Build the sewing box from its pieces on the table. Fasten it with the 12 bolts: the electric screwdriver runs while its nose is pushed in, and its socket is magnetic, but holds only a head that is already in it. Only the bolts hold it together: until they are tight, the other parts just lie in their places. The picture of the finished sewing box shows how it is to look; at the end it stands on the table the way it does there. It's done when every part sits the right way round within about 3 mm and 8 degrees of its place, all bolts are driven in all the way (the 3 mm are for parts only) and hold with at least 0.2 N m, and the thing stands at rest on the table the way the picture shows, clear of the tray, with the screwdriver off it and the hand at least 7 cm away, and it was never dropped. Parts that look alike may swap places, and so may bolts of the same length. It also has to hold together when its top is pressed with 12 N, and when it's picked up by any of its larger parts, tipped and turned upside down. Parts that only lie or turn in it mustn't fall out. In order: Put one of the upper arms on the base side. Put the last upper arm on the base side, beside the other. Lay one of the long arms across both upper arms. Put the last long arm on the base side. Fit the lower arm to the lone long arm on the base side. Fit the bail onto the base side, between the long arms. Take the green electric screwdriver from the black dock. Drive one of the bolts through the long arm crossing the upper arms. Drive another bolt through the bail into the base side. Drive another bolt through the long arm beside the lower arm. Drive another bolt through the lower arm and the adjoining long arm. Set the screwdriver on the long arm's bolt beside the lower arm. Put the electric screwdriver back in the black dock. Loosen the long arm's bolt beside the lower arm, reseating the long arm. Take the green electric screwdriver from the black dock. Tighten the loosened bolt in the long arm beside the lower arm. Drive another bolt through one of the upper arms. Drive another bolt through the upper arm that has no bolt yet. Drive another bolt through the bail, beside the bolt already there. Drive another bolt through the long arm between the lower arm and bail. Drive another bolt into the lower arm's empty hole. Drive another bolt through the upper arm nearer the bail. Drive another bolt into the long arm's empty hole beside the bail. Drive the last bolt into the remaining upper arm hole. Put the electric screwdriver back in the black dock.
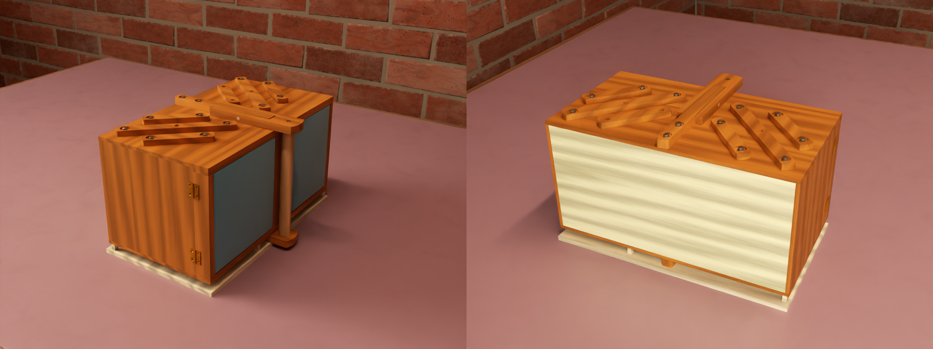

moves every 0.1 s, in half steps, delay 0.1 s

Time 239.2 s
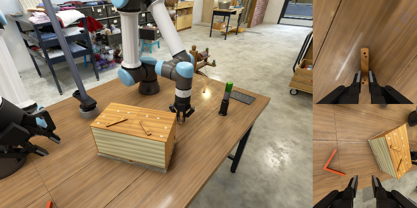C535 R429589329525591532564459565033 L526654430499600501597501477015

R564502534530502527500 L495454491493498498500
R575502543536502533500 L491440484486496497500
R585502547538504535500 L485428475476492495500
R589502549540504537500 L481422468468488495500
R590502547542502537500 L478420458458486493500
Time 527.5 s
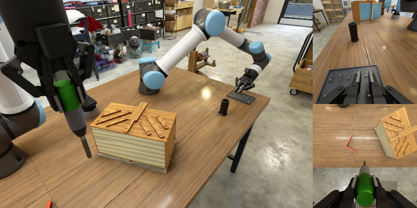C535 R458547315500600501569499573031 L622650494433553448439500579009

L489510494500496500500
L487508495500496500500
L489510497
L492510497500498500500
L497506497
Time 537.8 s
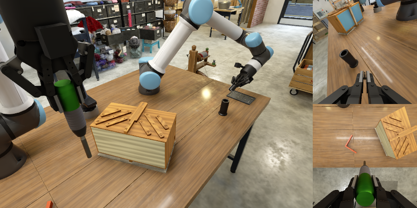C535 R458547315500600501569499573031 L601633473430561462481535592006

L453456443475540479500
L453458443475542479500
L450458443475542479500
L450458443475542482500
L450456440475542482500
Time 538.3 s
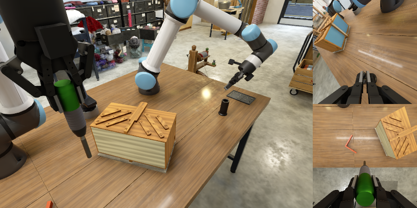C535 R458547315500600501569499573031 L587621457430567475526556579006

L450456440474544483500
L448458441475544485500
L448460441475544485500
L448458441474544486500
L447460440474544486500
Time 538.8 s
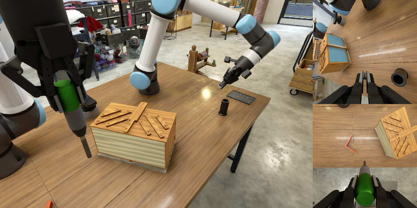C535 R458547315500600501569499573031 L574611442433573486560564549006

L447464440475544488500
L446466438474546489500
L446470438474546489500
L443476436474546489500
L443486433475546491500
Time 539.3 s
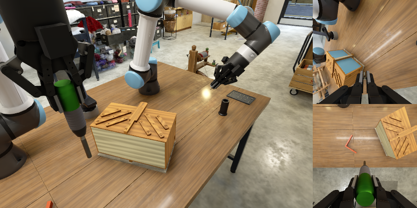C535 R458547315500600501569499573031 L559601425438579496579562501006

L443494433475544493500
L442498431473546492500
L443500433473546492500
L440500433475548493500
L439500431475548493500
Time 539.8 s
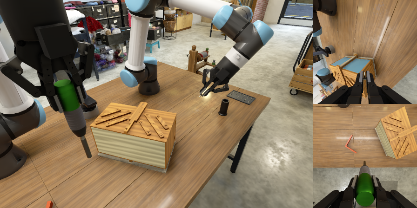C535 R458547315500600501569499573031 L541600405445583504570549448006

L437500432475548493500
L440500433475546496500
L442500434475548496500
L442500434476548495500
L442498434476548495500
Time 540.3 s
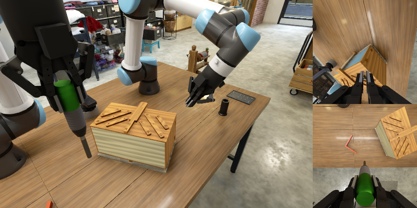C535 R458547315500600501569499573031 L524600386453588508538529412006

L443498433476548498500
L445498431476550498500
L445504434477548496500
L444506440479544498500
L454512450483538499500
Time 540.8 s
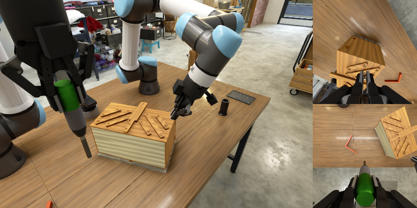C535 R458547315500600501569499573031 L508600368460591510494508401006

L465518459486530499500
L476524474489520500500
L486524485493510501500
L496520493497504500500
L499514499
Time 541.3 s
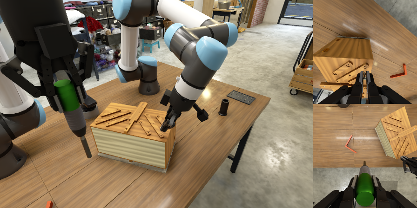C535 R458547315500600501569499573031 L502606361461592509477500403006

L500508503
hold
hold
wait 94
L501502499
hold
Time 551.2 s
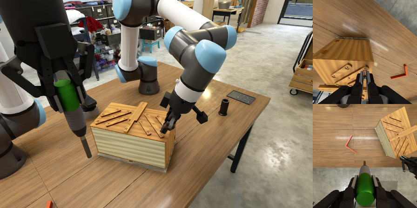C535 R458547315500600501569499573031 L502607362462592509477500403006

L500504500
L499506501
L500508500
L500506500
L500506500
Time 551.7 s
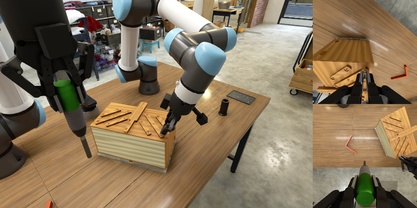C535 R458547315500600501569499573031 L502609361462592509477500403006

L500504500
hold
L500502500
hold
L499502501
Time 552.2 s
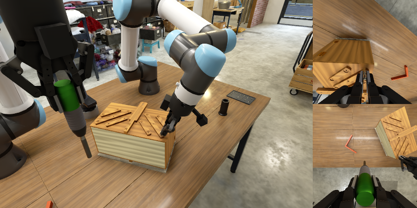C535 R458547315500600501569499573031 L502610361462592509477500403006

L500502500
hold
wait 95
L500502500
hold
hold
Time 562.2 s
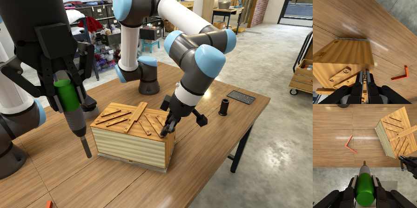C535 R458547315500600501569499573031 L502610361462592509477500403006

L499500501500500500514
R505502506 L499500501500500500504
R512504513 L500500500
R523510525
R533514535
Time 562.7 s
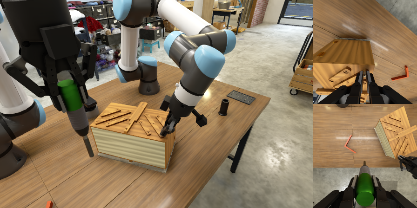C535 R459547317500600501569499573031 L502610362462592509477500403011

R543520547
R552522559
R556524563 L500498500
R556526563 L501494499
R557526562 L504486499
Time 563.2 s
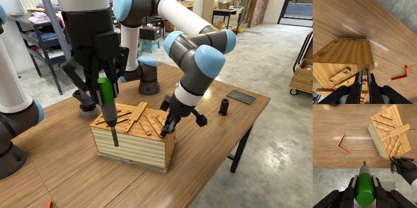C535 R473554332500600501569499573031 L502610362462592509477500403010

R561526563 L507480502500498500500
R561524563 L514474509503492500500
R558524563 L522470518507486502500
R557526562 L533472530510476502500
R554528556 L542480540514466503500
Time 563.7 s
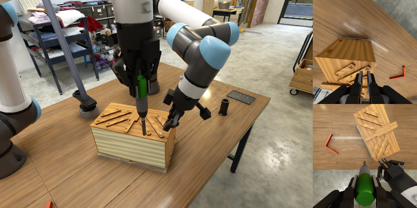C535 R490561349500600501569499573031 L506603364461592509485503401010

R545530548 L552488553520458504500
R537530540 L559494560523452504500
R524526526 L561498563523450504500
R512524513 L563500565523452504500
R506516503 L564502566524452505500
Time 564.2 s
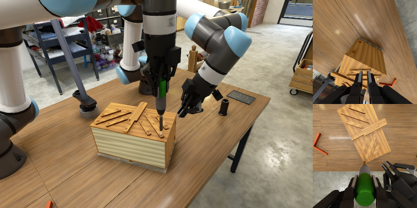C535 R500569360500600501569499573031 L520601378455589508523520405010

R501510501 L564502563524450505500
R500502500 L564504563524450505500
L563506565524452505500
L560510565525452507500
L560514562525452507500
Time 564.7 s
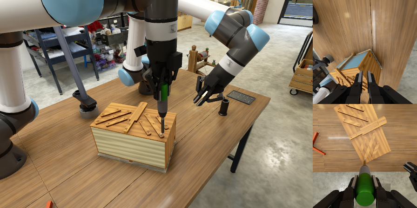C535 R501572360500600502569499573031 L538602396447585503561541432010

L563520562527452508500
L561522560527454508500
L561526560527454508500
L561528558527454508500
L560530559526454511500
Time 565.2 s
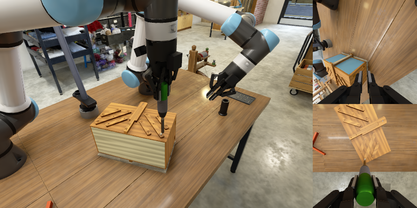C535 R500572360500600502569499573031 L555607413440580498579558478010

L559530560526454511500
L557530559526454511500
L560530559526454511500
L563532559526454514500
L563530559526454514500
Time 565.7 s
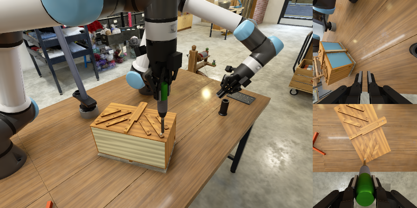C535 R500572360500600502569499573031 L573616431434574488568565533010

L561530560526456514500
L559530560525458515500
L557530562526458517500
L556528560526456517500
L557528559525456518500
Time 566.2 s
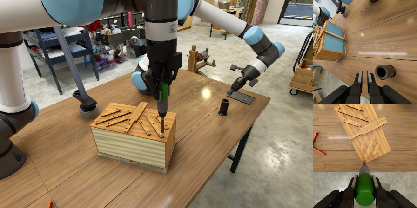C535 R500572360500600502569499573031 L588624446431569478539561569010

L560528556525458518500
L561530558526458519500
L560530559525458521500
L561530560523458522500
L560526559523460522500
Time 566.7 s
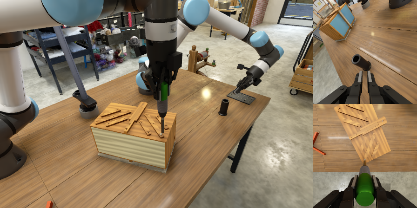C535 R500572360500600502569499573031 L605632462430563466496544590010

L561530560523460525500
L560532562523460525500
L556532560520462525500
L552530556519464523500
L543534547518468522500
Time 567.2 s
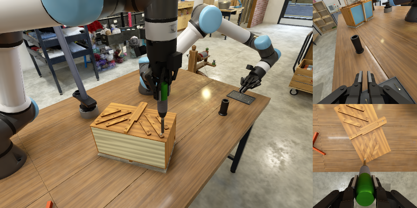C535 R500572360500600502569499573031 L622640479432556452454518587010

L534532534513476518500
L522530521508484512500
L511526512505490506500
L503520503503494503500
L499512499
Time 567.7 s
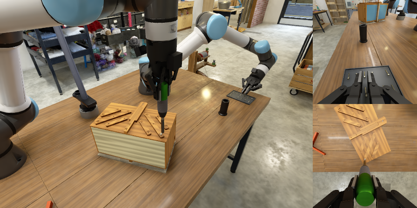C535 R500572360500600502569499573031 L630649487435552445435500576010

L499506499
hold
hold
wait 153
R499500501
R498504504
